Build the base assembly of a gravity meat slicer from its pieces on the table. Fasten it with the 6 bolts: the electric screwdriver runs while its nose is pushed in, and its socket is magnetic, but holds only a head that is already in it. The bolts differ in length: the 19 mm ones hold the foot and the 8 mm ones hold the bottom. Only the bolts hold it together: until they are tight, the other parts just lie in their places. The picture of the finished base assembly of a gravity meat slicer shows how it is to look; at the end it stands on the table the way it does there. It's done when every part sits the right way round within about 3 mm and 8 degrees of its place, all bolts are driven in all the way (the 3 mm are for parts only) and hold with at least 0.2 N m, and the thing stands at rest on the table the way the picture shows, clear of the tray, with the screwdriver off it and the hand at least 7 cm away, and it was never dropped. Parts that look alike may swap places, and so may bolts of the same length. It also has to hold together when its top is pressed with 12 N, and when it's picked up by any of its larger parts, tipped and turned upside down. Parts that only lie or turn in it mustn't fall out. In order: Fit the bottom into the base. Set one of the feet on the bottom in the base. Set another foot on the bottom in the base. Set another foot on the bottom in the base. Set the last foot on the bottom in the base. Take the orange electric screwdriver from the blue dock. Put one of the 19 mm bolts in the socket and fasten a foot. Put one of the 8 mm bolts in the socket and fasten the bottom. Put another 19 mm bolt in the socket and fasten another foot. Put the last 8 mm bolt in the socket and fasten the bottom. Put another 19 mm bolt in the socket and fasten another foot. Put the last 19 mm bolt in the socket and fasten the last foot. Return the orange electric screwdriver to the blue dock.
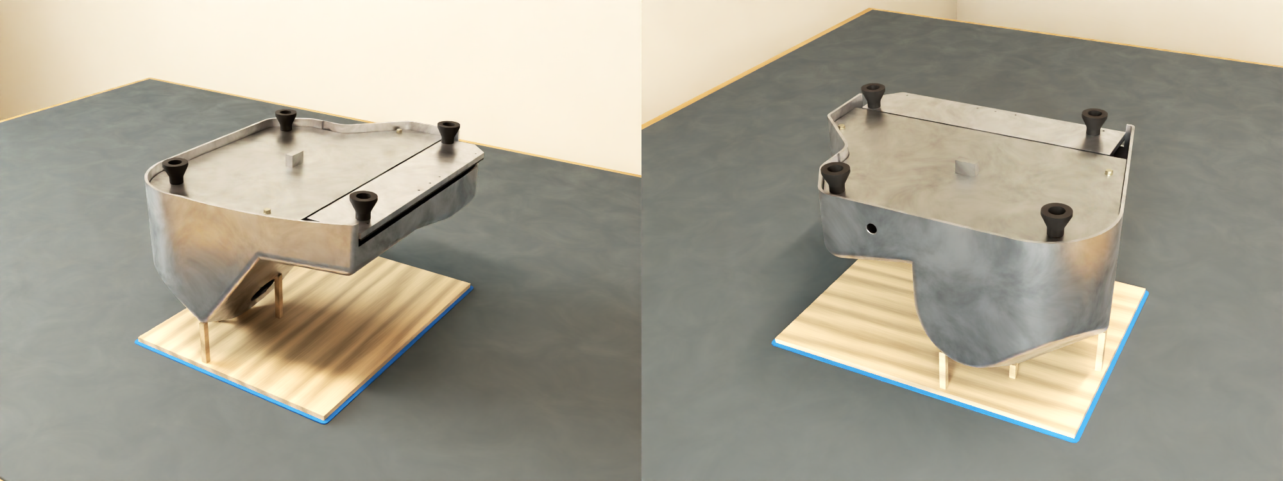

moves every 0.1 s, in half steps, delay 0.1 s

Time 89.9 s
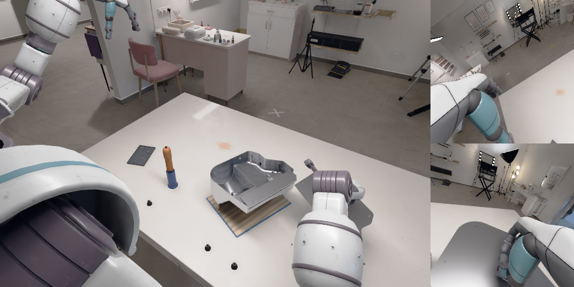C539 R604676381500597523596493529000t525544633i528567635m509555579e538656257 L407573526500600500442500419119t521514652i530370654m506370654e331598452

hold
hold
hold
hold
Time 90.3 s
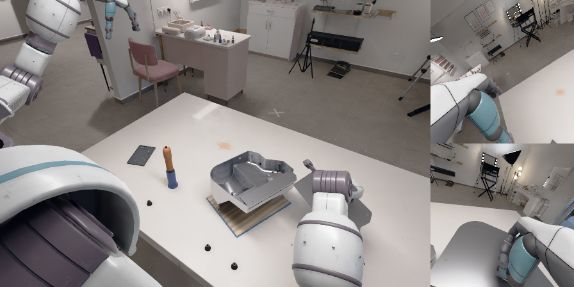C539 R604676382500597523595493530000t525544633i528567635m509555579e538656257 L407573526500600500442500419119t521514652i530370654m506370654e331598452

hold
hold
R492492504500492500500
R483486511500484498500e511486491
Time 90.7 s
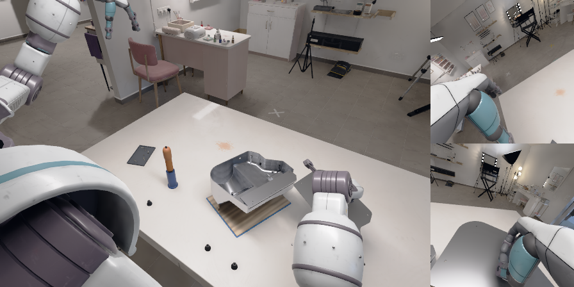C539 R604676382500597523595493530000t525544633i528567635m509555579e538656257 L407573526500600500442500419119t521514652i530370654m506370654e331598452

R477484515500480498500t503513494
R475486516500478498500
R475490518500478498500
R475488518502478498500
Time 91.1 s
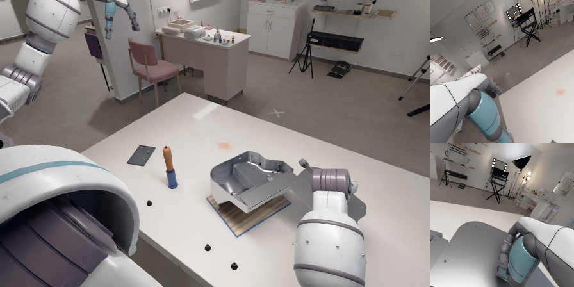C539 R599674385498597522590492543000t525544633i528567635m509555579e540653255 L407573526500600500442500419119t521514652i530370654m506370654e331598452

R475488518502478500500
R473488516502478500500
R473486518502478498500
R473486518500478498500
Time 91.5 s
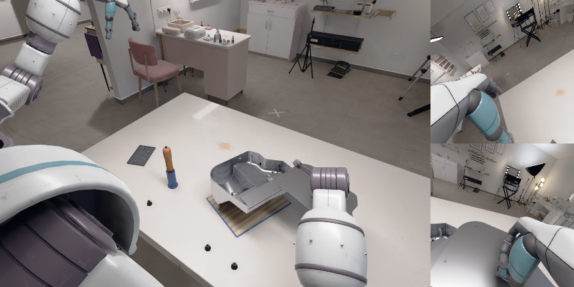C539 R594672389495597522582491557000t525544633i528567635m509555579e542651255 L407573526500600500442500419119t521514652i530370654m506370654e331598452

R475486518500478500500
R475488518502478500500
R475488518502478498500
R473488518502478498500
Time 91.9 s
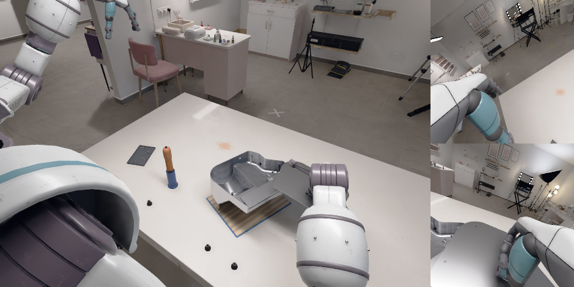C539 R588670393493597521571490570000t525544633i528567635m509555579e544649255 L407573526500600500442500419119t521514652i530370654m506370654e331598452

R473486518502478500500
R473488518500478500500
R475488518500478500500
R473488518500478498500
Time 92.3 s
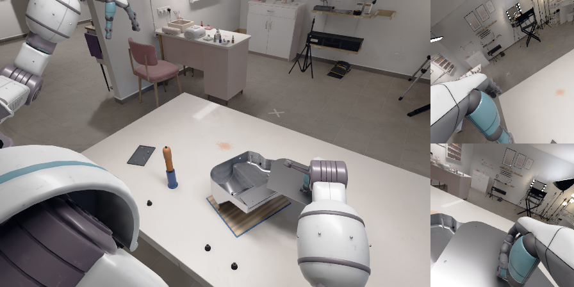C539 R582669397491598520559489580000t525544633i528567635m509555579e546647256 L407573526500600500442500419119t521514652i530370654m506370654e331598452

R471490518500478498500
R471488518502478500500
R473488518502478500500
R471490518500478498500
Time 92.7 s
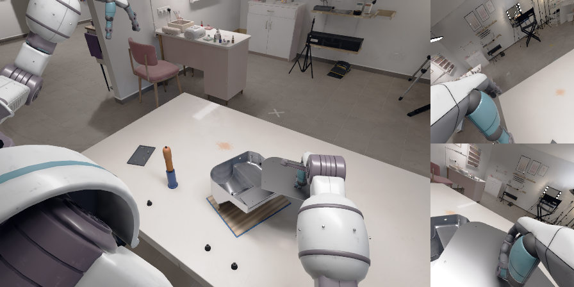C539 R576667401489598518544488589000t525544633i528567635m509555579e548645259 L407573526500600500442500419119t521514652i530370654m506370654e331598452

R469490520500478498500
R467490520500478498500
R467492520500478498500
R469490520500478500500
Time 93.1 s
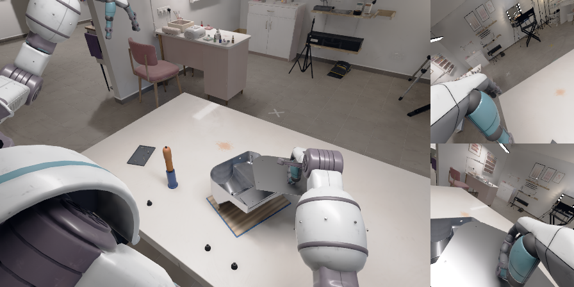C539 R569666405488598516529488595000t525544633i528567635m509555579e550644262 L407573526500600500442500419119t521514652i530370654m506370654e331598452

R467492520500478500500
R467490520500478498500
R467492520500478498500
R467490520500478498500
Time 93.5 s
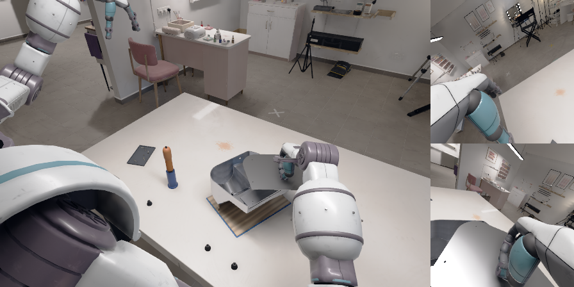C539 R562665409487598514512488599000t525544633i528567635m509555579e551644268 L407573526500600500442500419119t521514652i530370654m506370654e331598452

R467492520500478498500
R467492522500478498500
R467492520498478498500
R467492520498478498500
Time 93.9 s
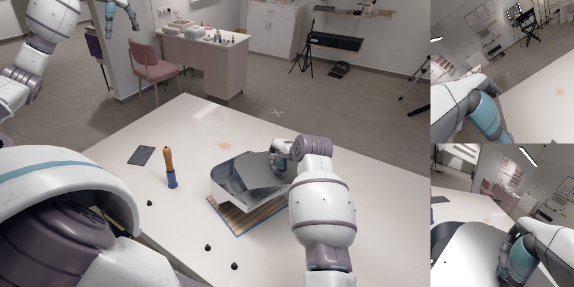C539 R555664414487599511496488599000t525544633i528567635m509555579e552643274 L407573526500600500442500419119t521514652i530370654m506370654e331598452

R467492520500478500500
R467492520500478500500
R469492520500480498500
R471492518500480498500
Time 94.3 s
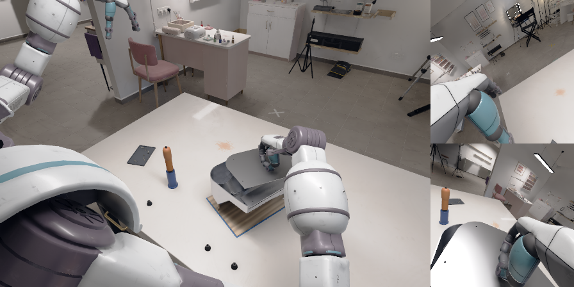C539 R548663418486599508479489597000t525544633i528567635m509555579e552643281 L407573526500600500442500419119t521514652i530370654m506370654e331598452

R473498516500482498500
R475500516500484498500
R479500511500486498500
R481502509500488500500
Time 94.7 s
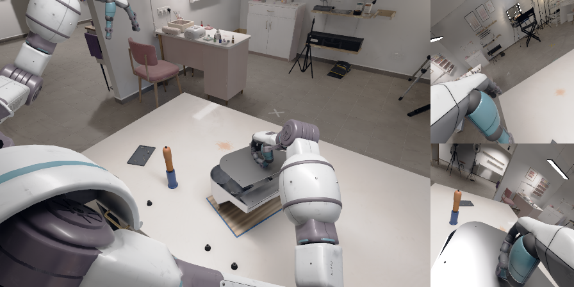C539 R542663422488599506466490593000t525544633i528567635m509555579e552643288 L407573526500600500442500419119t521514652i530370654m506370654e331598452

R485502509500490500500
R488502507500492500500
R492502504
R494504502500498500500
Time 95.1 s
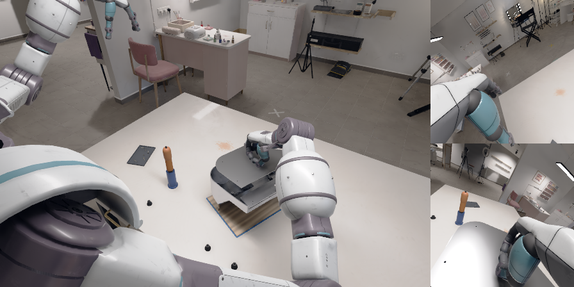C539 R539665424488599505459490590000t525544633i528567635m509555579e552644291 L407573526500600500442500419119t521514652i530370654m506370654e331598452

R498504500
R500502500
hold
hold
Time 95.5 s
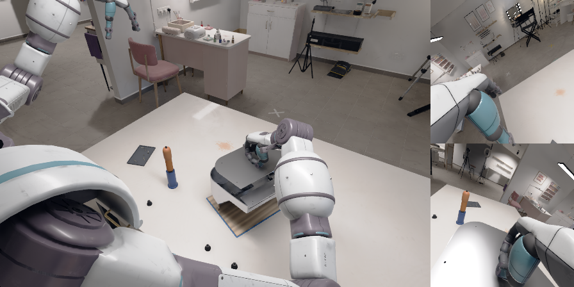C539 R538666424488599505458490590000t525544633i528567635m509555579e551644292 L407573526500600500442500419119t521514652i530370654m506370654e331598452

hold
hold
hold
Rt502513494
hold
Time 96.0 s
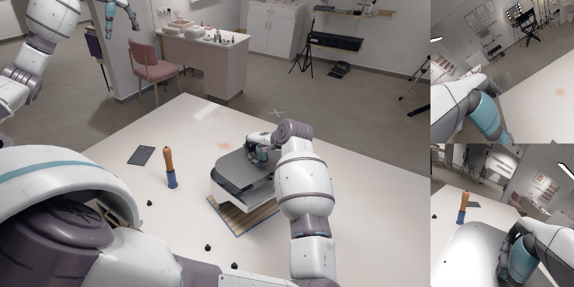C539 R538666424487599505458490590000t525544633i528567635m509555579e551644292 L407573526500600500442500419119t521514652i530370654m506370654e331598452

hold
hold
hold
hold
hold
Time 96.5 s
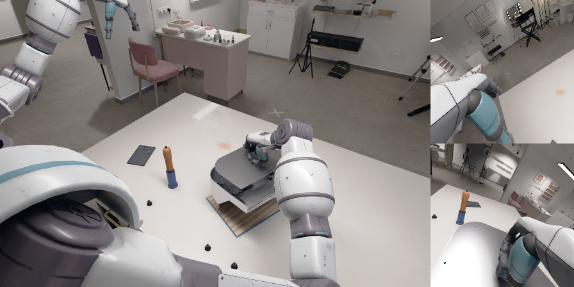C539 R538666424487599505458490590000t525544633i528567635m509555579e551644292 L407573526500600500442500419119t521514652i530370654m506370654e331598452

hold
Ri502487491
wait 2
Rt502515493i501485490
hold
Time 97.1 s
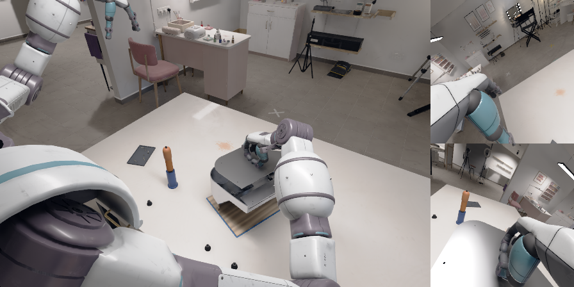C539 R538666424487599505458490590000t525545633i530567635m509555579e551644292 L407573526500600500442500419119t521514652i530370654m506370654e331598452

hold
Rt504515493
hold
hold
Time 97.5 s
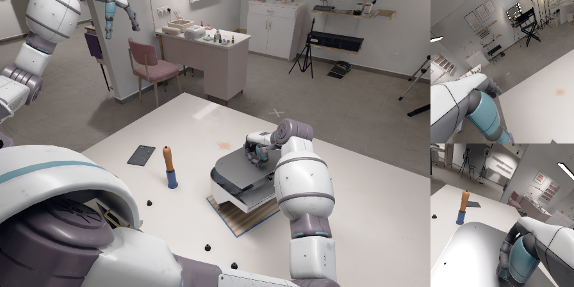C539 R538666424487599505458490590000t524544633i528567636m509555579e551644292 L407573526500600500442500419119t521514652i530370654m506370654e331598452

hold
hold
hold
hold
hold
hold
hold
hold
hold
hold
hold
hold
hold
hold
hold
hold
hold
hold
hold
hold
Ri503485490
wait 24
R500498498
R498502498500498500500
R498506500
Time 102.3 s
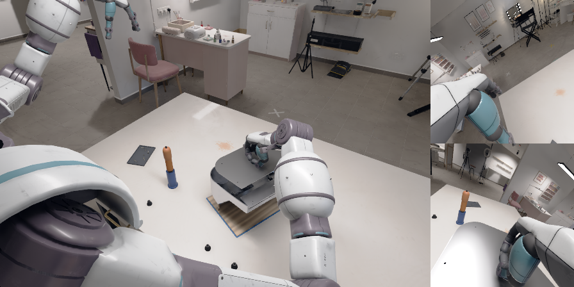C539 R538666424487599505458490590000t524545633i528567636m509555579e551644291 L407573526500600500442500419119t521514652i530370654m506370654e331598452

R500512500
R500518500
R498520500502500500500
R498520502
